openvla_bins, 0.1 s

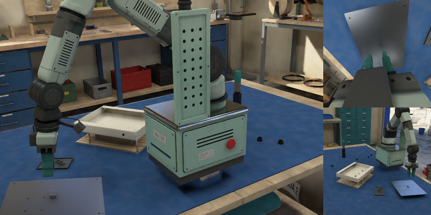R -321 175 995, -7 95 31, -22 -32 92, 30. Camera 608, -5 -94 -34

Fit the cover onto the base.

129 140 136 128 128 128 82
